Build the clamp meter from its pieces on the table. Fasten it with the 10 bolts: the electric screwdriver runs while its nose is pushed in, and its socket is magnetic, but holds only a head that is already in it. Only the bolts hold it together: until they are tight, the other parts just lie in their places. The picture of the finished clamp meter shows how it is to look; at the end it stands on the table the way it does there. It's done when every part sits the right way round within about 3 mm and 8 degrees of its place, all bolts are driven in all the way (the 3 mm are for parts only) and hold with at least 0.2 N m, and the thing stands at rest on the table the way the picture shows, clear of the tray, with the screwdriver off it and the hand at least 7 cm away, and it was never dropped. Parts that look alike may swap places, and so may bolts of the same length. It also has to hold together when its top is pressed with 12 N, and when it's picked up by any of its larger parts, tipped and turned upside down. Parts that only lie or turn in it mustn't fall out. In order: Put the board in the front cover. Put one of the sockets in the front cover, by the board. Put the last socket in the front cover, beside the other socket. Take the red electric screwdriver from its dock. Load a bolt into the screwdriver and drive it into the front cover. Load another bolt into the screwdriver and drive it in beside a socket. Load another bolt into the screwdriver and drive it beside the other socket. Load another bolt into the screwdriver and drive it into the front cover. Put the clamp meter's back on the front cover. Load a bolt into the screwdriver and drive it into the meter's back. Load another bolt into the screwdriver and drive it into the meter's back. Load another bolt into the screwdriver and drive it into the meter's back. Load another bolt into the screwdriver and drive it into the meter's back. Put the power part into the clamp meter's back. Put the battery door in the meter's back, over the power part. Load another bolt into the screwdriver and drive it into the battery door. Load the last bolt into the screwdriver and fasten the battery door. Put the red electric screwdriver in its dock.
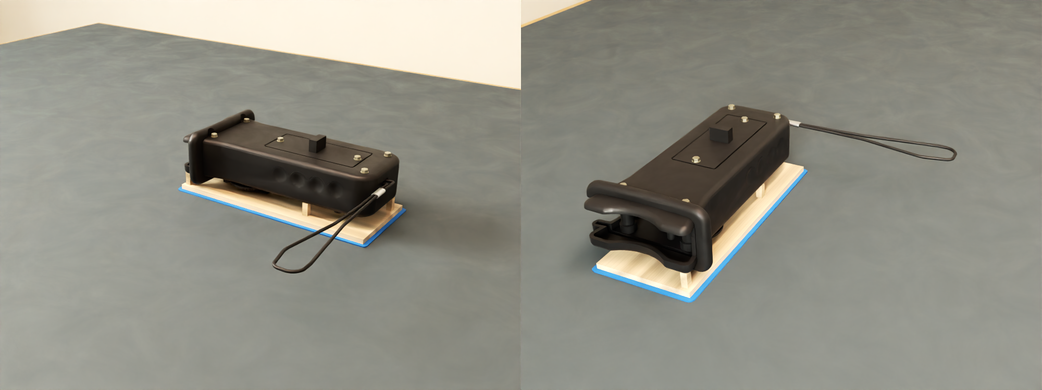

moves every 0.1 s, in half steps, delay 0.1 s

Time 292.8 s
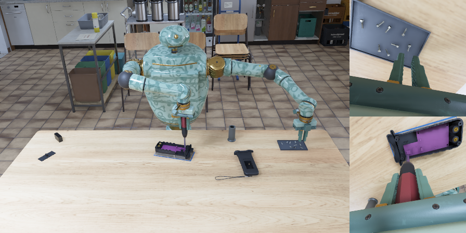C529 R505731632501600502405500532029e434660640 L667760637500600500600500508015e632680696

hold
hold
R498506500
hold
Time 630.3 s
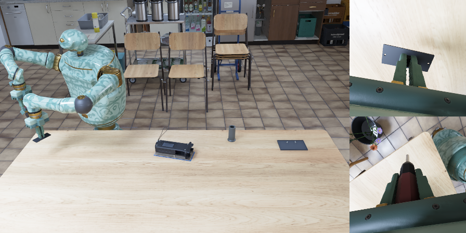C529 R275718683500600500540500592029e239651745 L309737635500600500561500579007e379682619

hold
hold
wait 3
B499502501
B498506505
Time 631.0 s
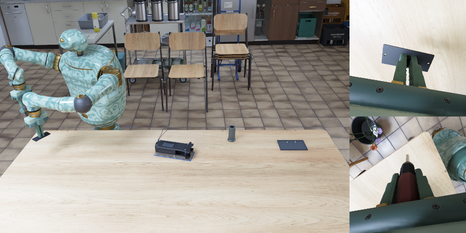C529 R275718682500600500540500592029e239651744 L309736635500600500561500579007e380681619

B496511509
B493517513
L504498501 B491522518
B490527522
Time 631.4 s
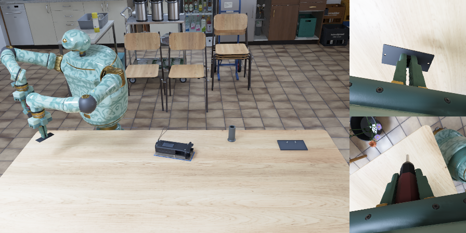C529 R283718678500600500537500593029e247651737 L319736632500600500558500581007e392681617

B488533526
B485538530
B483541532
B482544535
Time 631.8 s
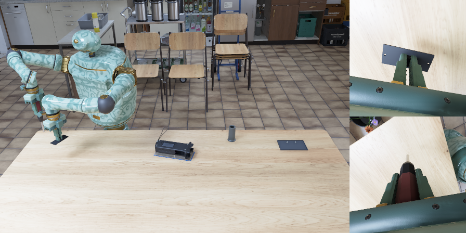C529 R305718666500600500528500596029e265651721 L345736623500600500551500586007e421681615

B481547538
B480550540
B479552541
B478553542
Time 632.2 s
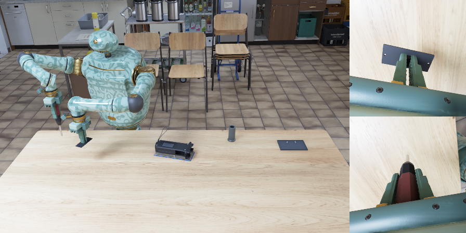C529 R338718653500600500517500599029e292651703 L382736616500600500540500592007e460682617

B478553543
B477554543
B478553542
B479552541
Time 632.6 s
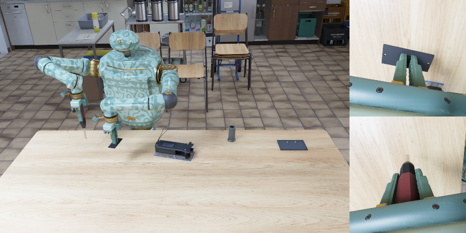C529 R376718644500600500504500600029e323651687 L425736613500600500528500596007e501682624

B479550540
B481547538
B482545536
B483541533
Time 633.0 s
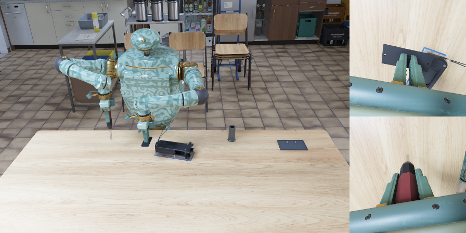C529 R411718640500600500492500600029e354651676 L464736615500600500516500599007e538682635

B485537529
B487533526
B489529523
B491523519
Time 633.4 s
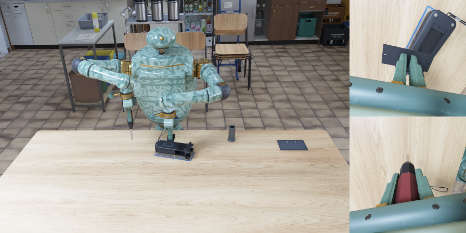C529 R437718640500600500483500599029e375651671 L492736619500600500507500600007e562682645

B493517514
B495512509
B498507505
hold
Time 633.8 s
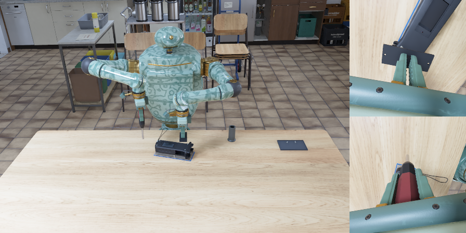C529 R448718640500600500479500598029e383651670 L503736622500600500504500600007e570682649

hold
hold
hold
hold
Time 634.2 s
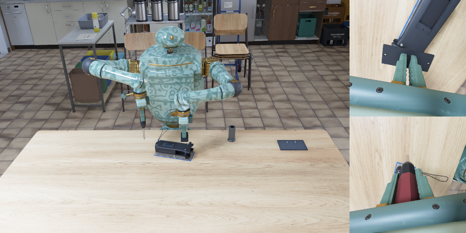C529 R449718640500600500479500598029e383651670 L504736622500600500503500600007e571681649

hold
hold
hold
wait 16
R496496501 L499500502500496500500
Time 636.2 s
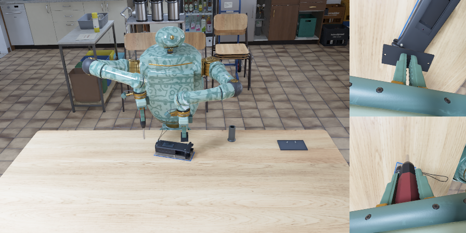C529 R449718640500600500479500598029e383651670 L504736622500600500503500600007e571682649

R488494503 L495500505500490500500
R470492503 L486506510500474500500
R442492506 L476514518500452500500
R421496507 L465522523498430500500
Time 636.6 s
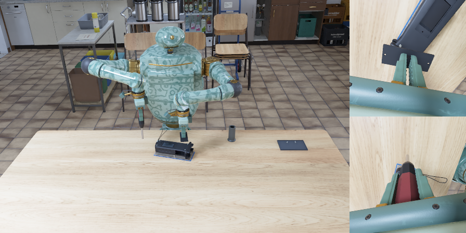C529 R444717640500600500479500598029e378652674 L502738623500600500488500599007e569684648

R417502506 L455526526498414500500
R431506503 L453530526500406500500
R457504502 L455532527500404500500e462556503
R480498501 L463534526499412502500
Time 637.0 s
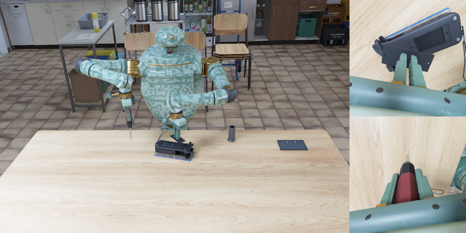C529 R428718641501600500479500598029e368654683 L492744629500600500429500570007e560694648

L470534520499430502500e476530504
L478526512500452500500
L491516504500474500500
L499510502e500500500
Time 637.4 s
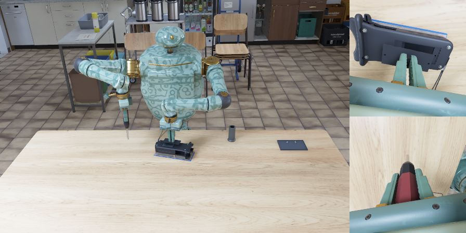C529 R426718641500600500479500598029e368654684 L486751632500600500405500530007e556700649

hold
L500498502500500500500
hold
hold
hold
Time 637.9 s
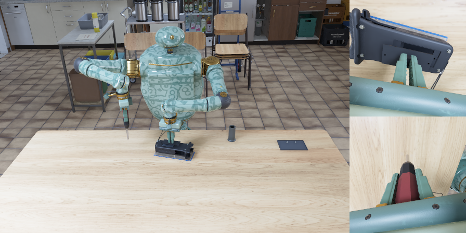C529 R426718641500600500479500598029e368654684 L486752633500600500404500529007e557699649

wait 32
L496498501
L489500499500502500500
L483500498
L481498498502504500500
L485498499
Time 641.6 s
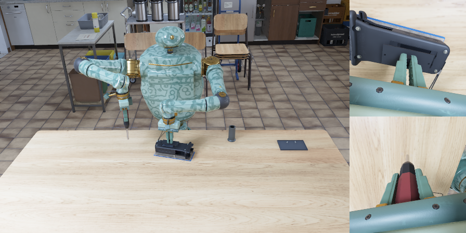C529 R426718641500600500479500598029e368654684 L483752632500600500405500530007e553699648

hold
hold
hold
hold
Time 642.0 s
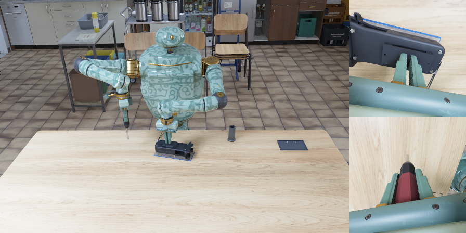C529 R426718641500600500479500598029e368654684 L482752632500600501405500531007e552698648

hold
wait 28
L502502501501500496500
L503506503504500493500
L503506503506500492500
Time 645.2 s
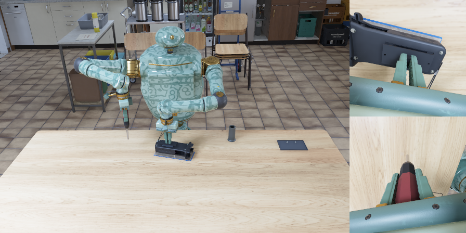C529 R426718641500600500479500598029e368654684 L482752632503600502405502531007e551698648

L505506503506500492500
L502504501
L500504500
L498502500
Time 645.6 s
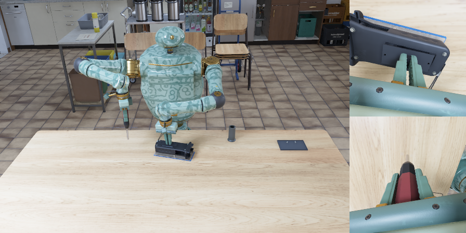C529 R426718641500600500479500598029e368654684 L483754632507600505405505531007e549698648

L496500499
L495498497
L496500499
L496502501497500503500
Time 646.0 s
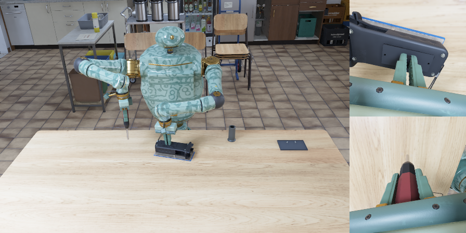C529 R426718641500600500479500598029e368654684 L482754632507600505405505531007e548698648

L496502501493500506500
R498498500 L496504501494500508500
L499504502494500508500
L499504502493500506500
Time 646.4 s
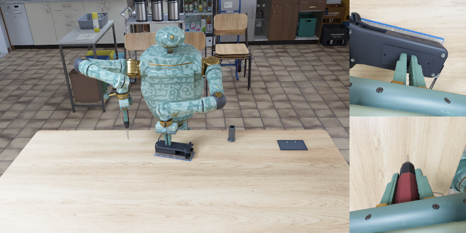C529 R426718641500600500479500598029e368654684 L482755632502600500405502531007e551699649

hold
L500504502499500502500
L503504503
L501504504
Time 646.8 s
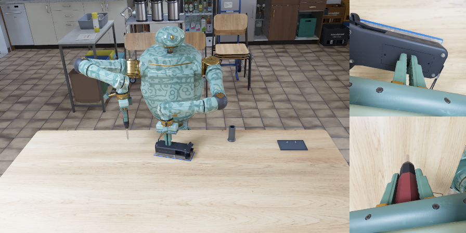C529 R426718641500600500479500598029e368654684 L482755632500600499405501531007e553700649

hold
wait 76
L500504502500500500515
L500504502500500500509
hold
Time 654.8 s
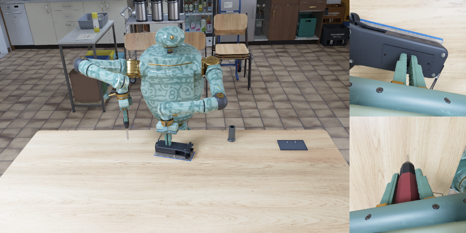C529 R426718641500600500479500598029e368654684 L482755632500600499405501531022e552700649

hold
hold
R500490500 L500500502
R500480500 L500494502
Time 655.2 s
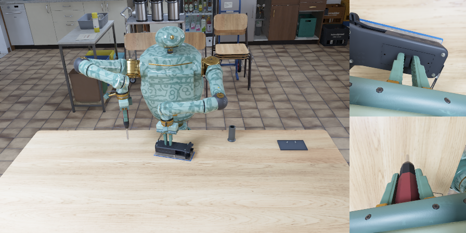C529 R426718641500600500479500598029e368654684 L482755632500600499405501531016e552700649

R502458500 L500478502
R502438501 L500460502
R502444501 L500450502
R502464500 L500452502
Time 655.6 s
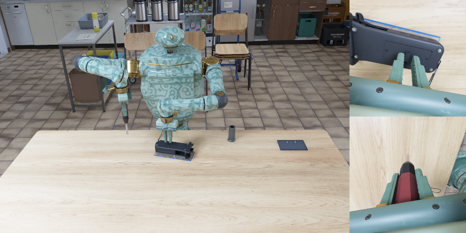C529 R426707641500600500479500598029e369650686 L482748632500600498405501531016e553696648

R502482500 L500464500
L500480500
R500496502 L500490502
hold
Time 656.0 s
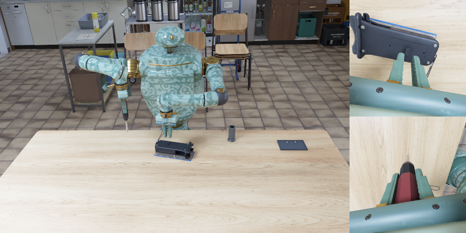C529 R426705641500600500479500598029e369649686 L482742632500600498405501531016e553692647

hold
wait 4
B500505500
B500514500
B500524500
